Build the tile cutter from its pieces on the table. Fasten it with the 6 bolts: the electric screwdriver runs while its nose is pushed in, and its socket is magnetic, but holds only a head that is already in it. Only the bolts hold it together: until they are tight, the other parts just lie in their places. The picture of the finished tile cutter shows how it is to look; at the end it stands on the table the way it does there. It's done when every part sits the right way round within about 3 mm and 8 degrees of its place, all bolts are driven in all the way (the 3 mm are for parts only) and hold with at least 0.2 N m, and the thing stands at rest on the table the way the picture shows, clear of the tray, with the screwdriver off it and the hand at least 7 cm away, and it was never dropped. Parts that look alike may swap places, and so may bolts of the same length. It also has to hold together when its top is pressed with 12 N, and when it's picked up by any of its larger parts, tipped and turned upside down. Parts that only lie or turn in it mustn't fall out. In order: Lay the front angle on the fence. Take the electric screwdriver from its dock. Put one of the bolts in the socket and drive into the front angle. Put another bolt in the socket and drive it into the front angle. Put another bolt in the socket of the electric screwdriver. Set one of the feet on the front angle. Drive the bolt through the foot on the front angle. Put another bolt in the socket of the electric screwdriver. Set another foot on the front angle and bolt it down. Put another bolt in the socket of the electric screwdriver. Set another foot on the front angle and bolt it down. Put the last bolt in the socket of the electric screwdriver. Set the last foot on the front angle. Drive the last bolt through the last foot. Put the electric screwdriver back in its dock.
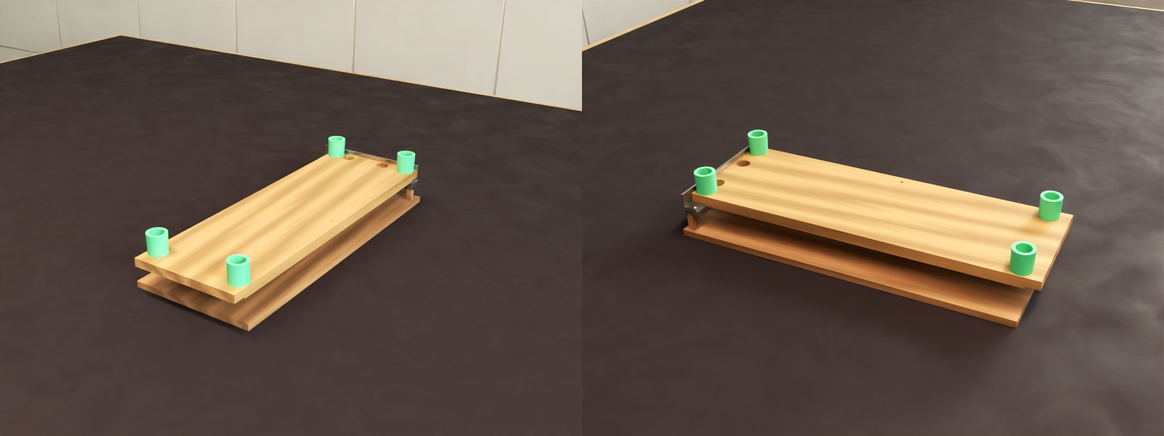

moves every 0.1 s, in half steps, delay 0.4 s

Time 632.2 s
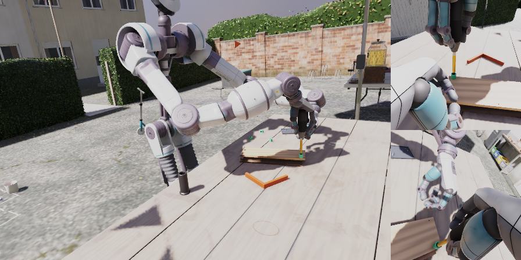C518 R612603533492600495592509538024t523536653i534580653m508583653e484571511 L621625567447585501506502600000t524455633i527428636m509446592e581571675

L507500550496538493500
L507502550496540493500
L507502550496540491500e516478502
L507500550496538493500
L507500552495538495500
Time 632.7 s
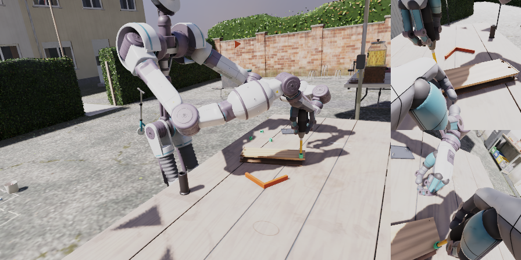C518 R612603533492600495592509538024t523536653i534580653m508583653e484571511 L624623582459590516543504590001t524458633i527426636m509446593e586565674

L507498550493538494500
R499488502 L507498550493538494500
R497472503501502498500 L507498552493538494500
R492462514505510497500 L507500552493538496500
R486466529509520498500 L509500550493538496500e515472521
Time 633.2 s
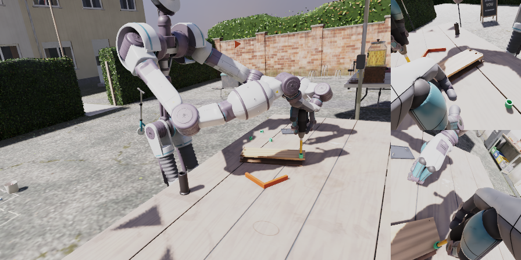C518 R612603533492600495592509538024t523536653i534580653m508583653e484571511 L627623594471593522570504572001t524458633i527426636m509446593e588561675

R480472542513526497500 L511502551493538496500e520464526
R476472549514530495500 L512500553491538495500e519458528
R474476551514532494500t502526491 L509504552490538497500e514466526
R476474551514532494500 L509504552490536497500e510470525
R476482549516532496500e475528516 L504512553492536500500e510472525
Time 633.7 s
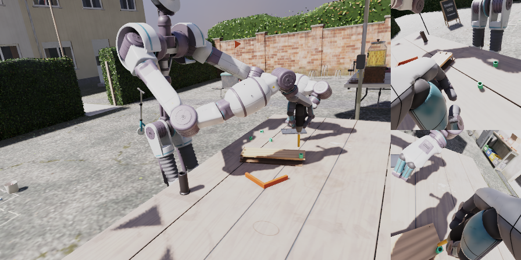C518 R610596537493600501596506529024t523536653i534580653m508583653e483572511 L630623608485596522590504543001t524458633i527426636m509446593e591556680

R478476550516532496500e477516500 L509510552492538500500
R476476549516532496500 L511514551489538501500
R476478551516532496500e482526522 L511520553491536502500
R475474553514532494500e483514508 L511516553491536502500e504478524
R475474553514532494500e486514513 L510516555491538502500e508466525
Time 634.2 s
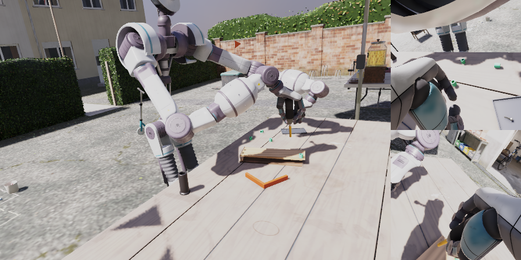C518 R604589551501599516600499499024t523536652i534580653m508583653e476581517 L633625622494598517600505509001t524458633i527426636m509446593e594547688

R476478549514530495500m500487495e488516520 L509526550491534502500
R479484546513526497500e493510511 L506540545493530502500
R484486535509520498500e499504504 L504544530496520501500
R489490524507516498500 L503542513498510499500
R494492513504510499500 L502528501
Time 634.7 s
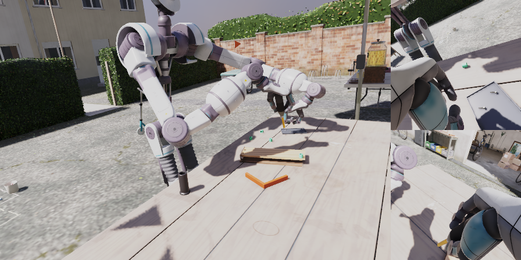C518 R598583567515595529594496466024t523536653i534580653m508583653e470588522 L637631637497600508596506471001t524458633i527426636m509446593e595541696

R496496505 L501510498
hold
hold
Rt501526491
hold
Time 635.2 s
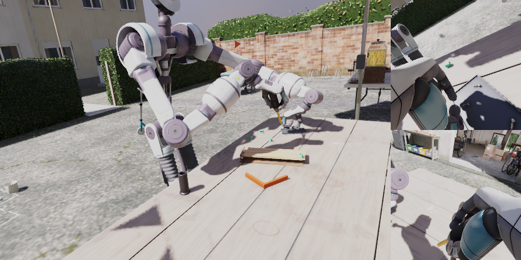C518 R595581573520593532589496454024t523536653i534580653m508583653e469589524 L638639641496600506592506462001t524458633i527426636m509446593e594544695

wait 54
Rm500486495
L499502502500502500500
L498510506500506500500
L497516512500512500500
L496520514500516500500
L496520514500516500500
L496522507500510500500
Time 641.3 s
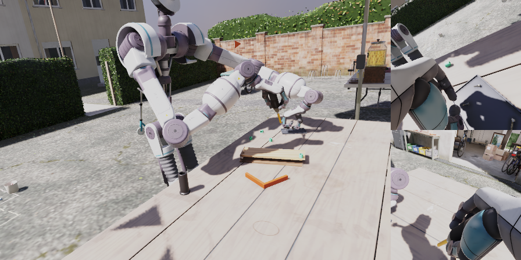C518 R595581573520593532589497454024t523536653i534580653m508583653e469589524 L638639641497600506592505461001t524458633i527426636m509446593e594544695

L497518503
L499510502501502498500
L500502500
L500498500500500500500
hold
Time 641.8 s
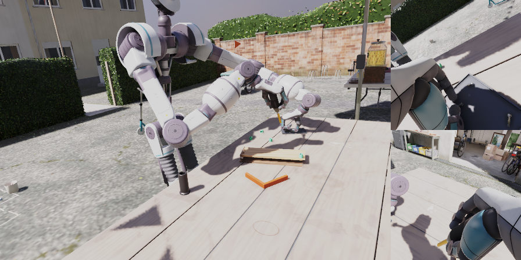C518 R595581573520593532589497454024t523536653i534580653m508583653e469589524 L637644644497600506587506451001t524458633i527426636m509446593e594545695

L500500500
hold
hold
hold
hold
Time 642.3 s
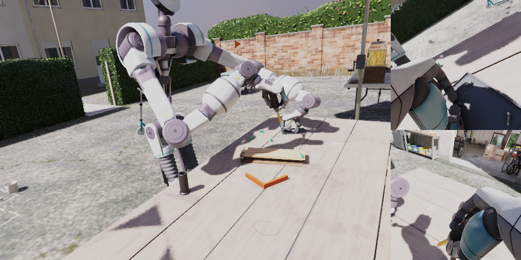C518 R595581573520593532589497454024t523536653i534580653m508583653e469589524 L637646644497600507587505450001t524458633i527426636m509446593e593545695

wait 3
L499502502
hold
Rm500486494
L500502500t500499500i500501500
Lt501497499i501503499m500500499
Lt501495498i501504498m500500496
L500504500t501494498i501505498
Rt502526491 L500502500m500500496
Lm500500496
Lt500497500i500502500m500500496
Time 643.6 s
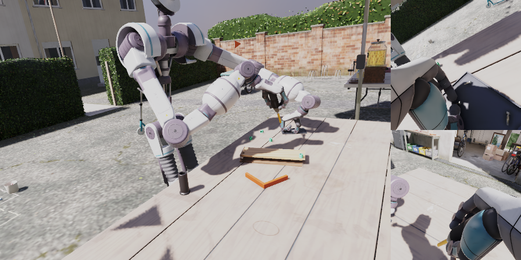C518 R595581573520593532589497454024t523536653i534580653m509583653e469589524 L637646644498600507587505450000t524457633i527427635m509446593e593546695

Lt499502502i499498502m500500505
Lt499500502i500501502
Lt499501501i500500501
L500502500t500498499i501503499m500499500
Lt500495498i501504498m500500496
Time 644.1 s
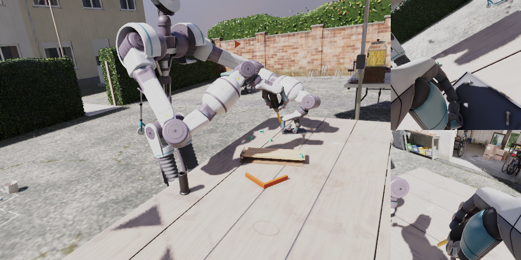C518 R595581573520593532589497454024t524536653i534580653m509583653e469589524 L637646644498600506587505450000t525451631i528432634m509446586e593546695

hold
Lm500500496
Li500504498m500500496
Lt500498499i500503499m500500496
Li500502499m500500496
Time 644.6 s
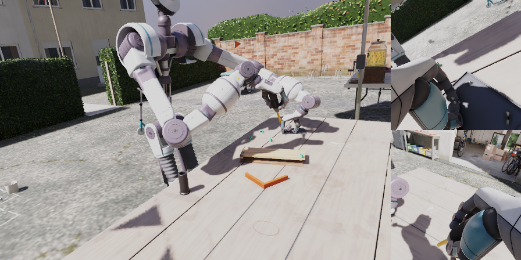C518 R595581573520593532589497454024t524536653i534580653m509583653e469589524 L637646644498600506587505450000t525451632i528433635m509445591e593546695

hold
hold
hold
hold
Lm500500501
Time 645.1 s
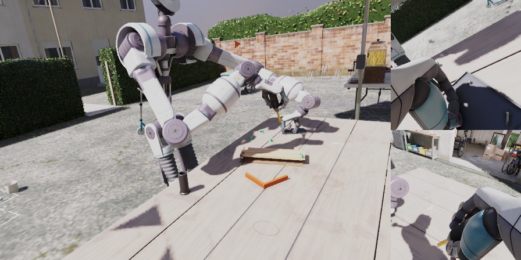C518 R595581573520593532589497454024t524536653i534580653m509582653e469589524 L637646644498600506587505450000t524450632i528434635m509446584e593546695

hold
hold
hold
hold
hold
hold
hold
hold
hold
Ri498489497
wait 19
Lt500499500
hold
hold
L498496499
L498478499
L499462498502496501500t500498499
L495458488506484500500i500502499
L489466480510474501500
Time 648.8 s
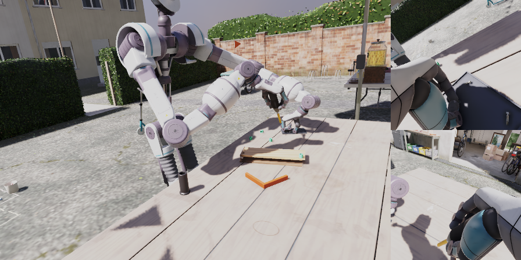C518 R595581573520593532589497454024t524536653i534580653m509582653e469589524 L637646644498600506587505450000t524450632i528434635m509445584e593546695

L490480475513468499500
L493488473513466499500t500497499i500503499m500500499
L490494475514464502500i501503499m500499498
L490492475515464500500t501496498i501504498m500499497
L488492474513464499500m500499497
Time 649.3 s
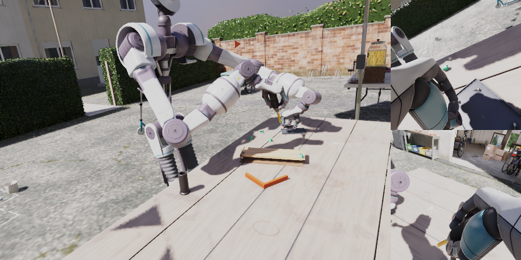C518 R595581573520593532589497454024t524536653i534580653m509582653e469589524 L635638642497599510591507460000t524450632i528434635m509445584e594544696

L490492476513466499500
L490494476513466499500i500503499
L488494476513464499500e501502490
L490494476512464501500
L492492475512464501500
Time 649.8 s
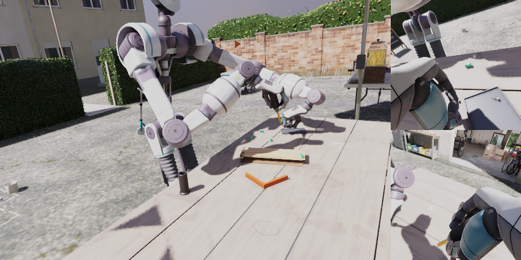C518 R595581573520593532589497454024t524536653i534580653m509582653e469589524 L633635636493597522599509493000t524450632i528434635m509444581e594547691

L490496476512464501500
L490494475512466503500
L490490475511466505500
L490492475511464505500
L492492477511464505500
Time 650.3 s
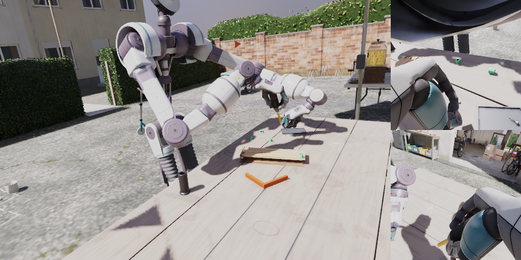C518 R595581573520593532589497454024t524536653i534580653m509582653e469589524 L629633629483594531595507530000t524450632i528434635m509444580e594548688

L492492477509464506500
L494494478508464508500e500502508
L493494479508464510500
L493494479508464510500
L493492479508464510500
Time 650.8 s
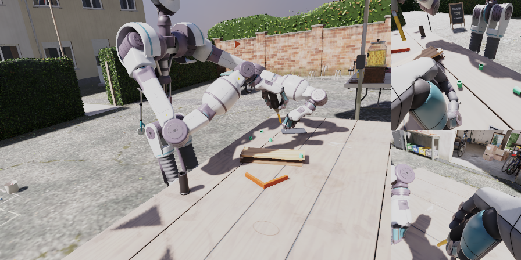C518 R595581573520593532589497454024t524536653i534580653m509582653e469589524 L626631623470589533582506557000t524450632i528434635m509444580e593550687

L491494481508464510500
Rt501525492 L489496480505464512500
L487496480505464512500
L489496480505464512500
L491494481505464512500
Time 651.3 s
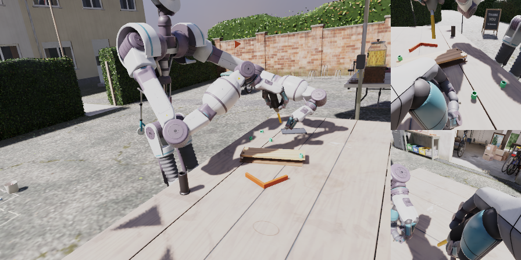C518 R595580573520593532589497454024t524536653i534580653m509582653e470589524 L624629616452583528558506581000t524450632i528434635m509444580e592551689

L491494481503464511500
L491494481503464511500e486500538
L490494483503464511500
L490492483501464513500
L488496482499464512500
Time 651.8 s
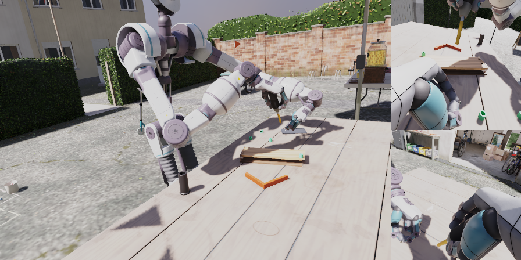C518 R595581573520593532589497454025t523536653i534579653m509582653e469589524 L620627610436576514527505596000t524450632i528434635m509444580e589554696

L488494482497464512500
L488492482497462512500
L488494484494462513500t501496499e476498551
L486494484494464513500
L486494484494464513500i501504498
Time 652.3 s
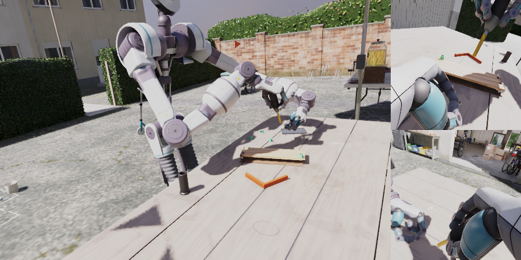C518 R595581573520593532589497454025t523536653i534579653m509582653e469589524 L618625603427568494494503600000t524450632i528434635m509444580e584554706

Rt502526491 L486492484493464511500t501496498
L485494486491462510500
L484494483491462512500
L484496481492464512500
L484496481493464511500e459516535
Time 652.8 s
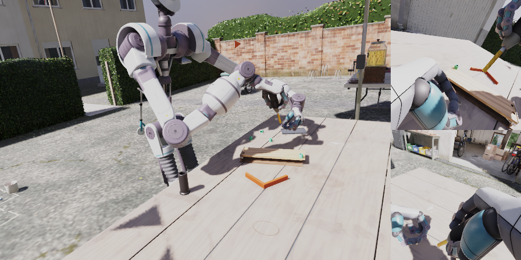C518 R595581573520593532589497454025t523536653i534579653m509582653e469590524 L615622597426558467462503592000t524449633i528434635m509444580e578554718

L482496481493464511500e452524532
R499498502 L482496483492464512500e447530527
R504500507 L484494483493466511500e451530522
R507504512498500501500 L484496483495472509500
R507508512 L487500488496480507500
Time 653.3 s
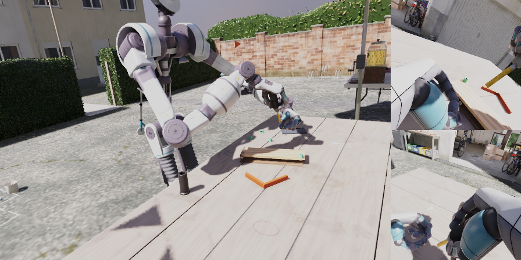C518 R595581573520593532589497454024t523536653i534579653m509582653e469589524 L612620591436548440433503574000t524449633i528434635m509444580e569556729

R508502508498500499500 L494496492497486503500
hold
hold
hold
hold
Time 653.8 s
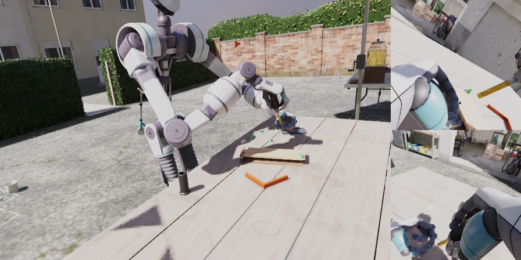C518 R596582575519593531589497454024t523536653i534579653m509582653e471589526 L609619586450539422416499554000t524449633i528434635m509444580e559562734

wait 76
Rt503525492
hold
hold
hold
hold
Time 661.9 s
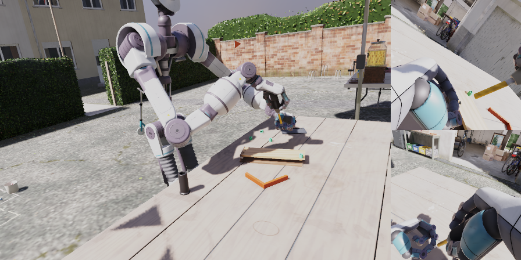C518 R597582575520593531589496454024t523536653i534579653m509582653e471590526 L608619586452538421414499551000t524449633i528434635m509444580e558562734

hold
Rt502525492
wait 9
Rt501525492
hold
hold
hold
hold
R500500500
R499506496505500497500
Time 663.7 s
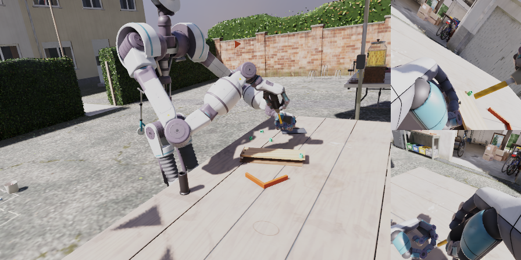C518 R597582575520593531589496454025t524536653i534580653m509582653e471590526 L608619586452538421414499551000t524449633i528434635m509444580e558562734

R496514491510498492500
R492522485515498490500
R490524485516498488500
R490526485516500488500
R493524488515500490500
R498522493510500492500 L500500500
R502514499505500495500
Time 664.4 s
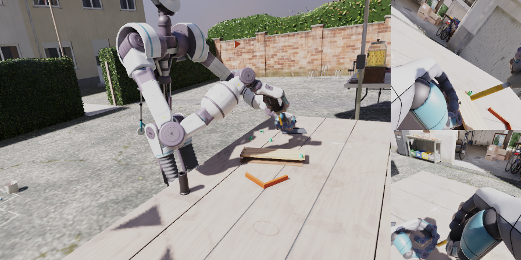C518 R596587573525588540589495455025t524536653i534579653m509582653e462593526 L608619586452538421414498551000t524449633i528434635m509444580e558562735

R501508502502500499500 L500498500
hold
hold
hold
hold
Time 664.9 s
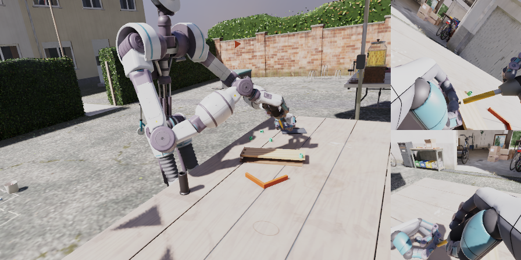C518 R596591572530583547589493455025t523536653i534579653m509582653e454596527 L608618586452538421414499551000t524449633i528434635m509444580e558562734

hold
hold
L500500500
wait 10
R502498501
R504500501
R503502503
R503502503
R503504505
R503504505
R503506505 Lt500497499i500503498
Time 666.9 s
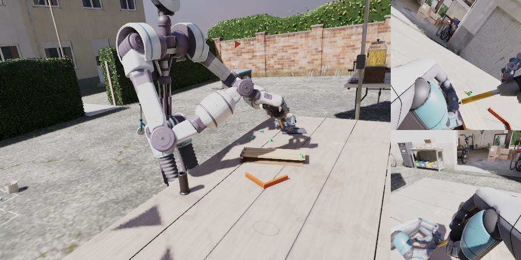C518 R596592572530583547589493455025t523536653i534579653m509582653e454597528 L608618586452538421414499551000t524449633i528434635m509444580e558562734

R503506505 Lm500501502
R503508505 Lm500501503
R503506505
R501506504 Li501504498
Rt502526492 Lt502498499
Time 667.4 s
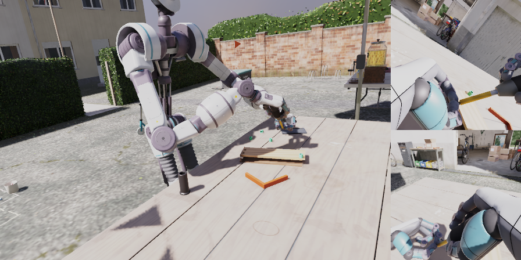C518 R597593573530583547589493455024t523536653i534579653m509582653e455597528 L609619586452538421414498551000t524449633i528434635m509444580e558562735

R501504502 Li501505497m500500499
Lt502497499m500499497
R501504502
hold
R500506500 Lm500500499
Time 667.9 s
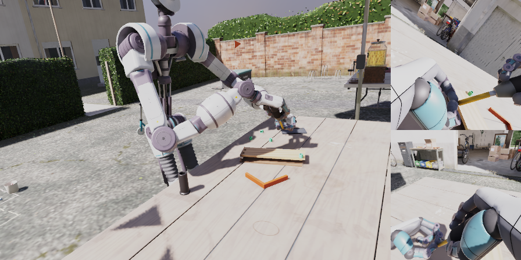C518 R598594574530583547589493455024t523536653i534579653m509582653e455597529 L609619586452538421414498551000t523448632i528434636m509445583e558562735

Lm500500499
R502504501
R502500499
R499494498
R495492496
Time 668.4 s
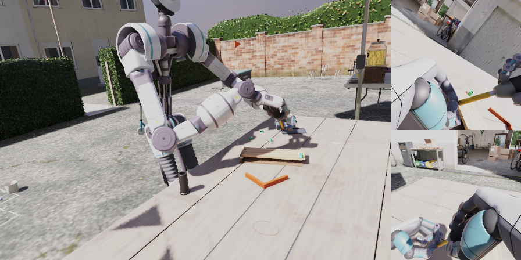C518 R598594573530583547589493455024t523536653i533579653m509582653e455597529 L609619586452538421414498551000t523447632i528434636m509444580e558562735

hold
R499498498 Lt502499500i501504498m500500501
Lm500501502
Lm500501503
Lm500501503
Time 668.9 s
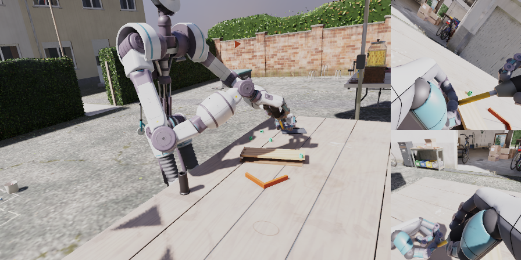C518 R597593573530583547589494455024t523536653i533579653m509582653e455597528 L608618586452538421414498551000t523447632i528434636m509444579e558562734

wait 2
Li500503498m500499499
Lt501500500m500499500
L499502502
L501506502m500500502
L501508504m500501502
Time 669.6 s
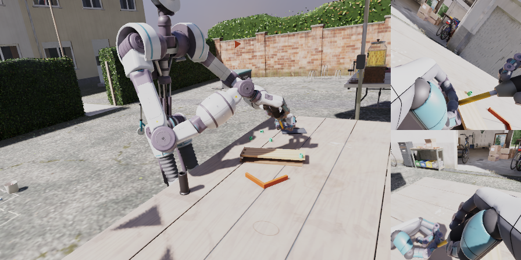C518 R597593573530583548589494455024t523535653i533579653m509582653e455597528 L608618586452538421414498551000t523448632i528434636m509446583e558562734

L503510505i500502499
L505512505m500500501
L507514506m500500501
L506514508
L506512508m500500501
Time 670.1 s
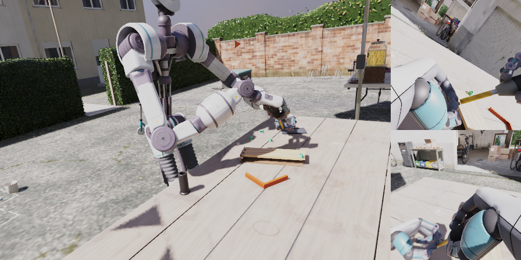C518 R597593573530583547589494455024t523536653i534579653m509582653e455597528 L609619586452538421414498551000t523448632i528434636m509445584e557563734

Rt503526491 L505506505
L501502502
Lm500500501
hold
hold
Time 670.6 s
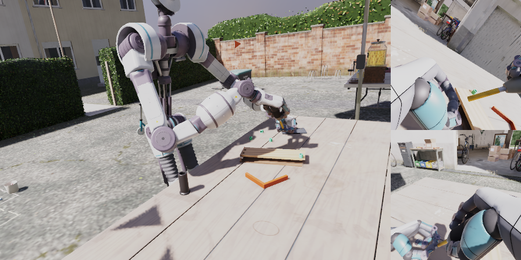C518 R597593573530583547589493455024t523536653i534579653m509582653e455597528 L610623588452538421414499551000t524448632i528434636m509445585e556565733

hold
hold
hold
Rt502526492
hold
hold
hold
hold
hold
hold
Rt502526491
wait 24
Rt501526491
R500496500 L503498505
R498492501498500501500 L511492520
R498486501 L521488537503502497500e497484518
R499484502495500503500 L531486552513506489500e512462524
R499484502495500503500 L536488559521510485500
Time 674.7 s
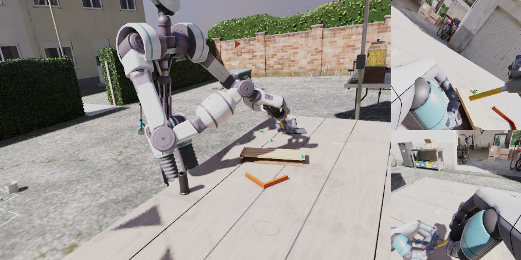C518 R597593573530583547589493455024t524536653i534579653m509582653e455597528 L611623588452538421414499551000t524448632i528434636m509445586e555565733

R499484502495500503500 L538490560526514480500
R496488499495500503500 L536494559529514479500
R498484499495500503500 L536490559529514477500
R498484499495502503500 L531490560529516477500e540414519
R498482501495502503500e517492490 L531492560527516476500
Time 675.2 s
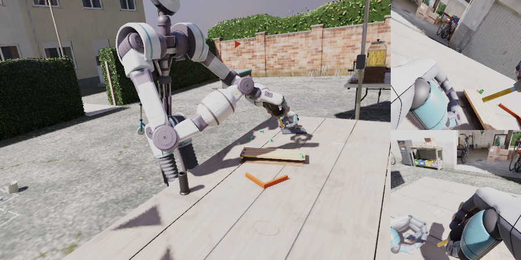C518 R597590573529584545589493455024t523536653i534579653m509582653e457596528 L617621599452548426416500554000t524448632i528434636m509445586e558557739

R498482501495500505500 L533496561528514474500
R499480502493500502500 L534494559526514474500
R499484502495500503500 L534496559526516474500
R499484502495500503500 L532500558524516473500
R500480500495500505500 L532504558522514471500
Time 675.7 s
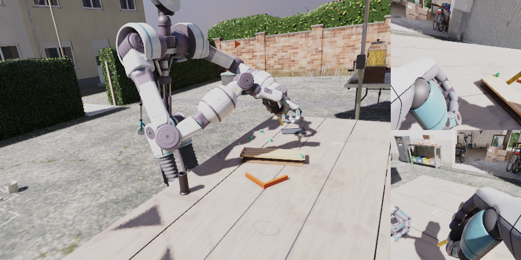C518 R596587573527587541589494454024t523536653i534579653m509582653e460594527 L626620616457574448424501565000t524448632i528434636m509445586e568536744

R498482501495500505500 L528518557522514471500
R498482501495500503500 L527534559522514471500
R499484502495500503500 L529552560522514471500
R500486500495500503500 L528566555520514472500
R500486500495500503500e512486485 L521572543515510477500
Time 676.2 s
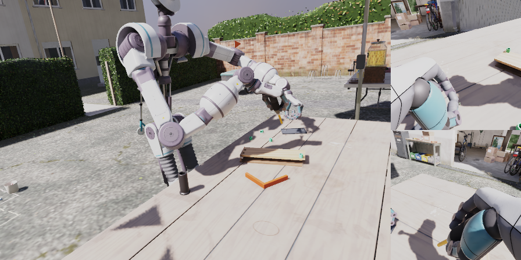C518 R596583573525590537589494454024t523536653i534579653m509582653e465592525 L635621633473592472434504575000t524448632i528434636m509445586e571523747

R498488499e513480475 L515568529511508484500
R498486499496502501500e514476471 L509552513505504491500
R498490501e513478476 L499538502
R499490502498500501500 L498518499
L499506502502500499500
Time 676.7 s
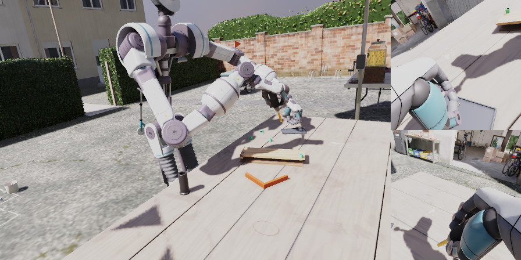C518 R596580573523592533589495455024t523536653i534579653m509582653e469590524 L643636648495599491445505584000t524448632i528434636m509445586e570525747

hold
L500498500
hold
hold
L500504500
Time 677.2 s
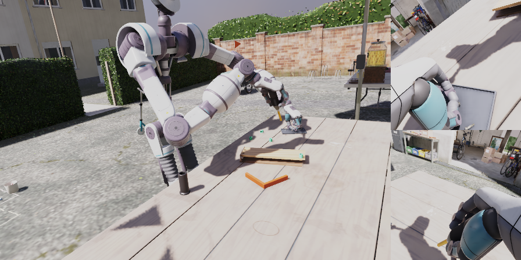C518 R596578574522593531589494454024t523536653i534579653m509582653e471585519 L645645650499600494447505585000t524448632i528434636m509445586e569531746

L499506502
L499508502
L500506500
L498506499
L499500502
hold
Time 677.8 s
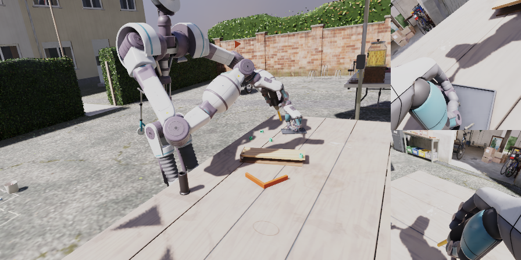C518 R596578574522593531589494454024t523536653i534579653m509582653e471585519 L645645650499600494447505585000t524448632i528434636m509445586e569531745

L500500500
hold
hold
hold
hold
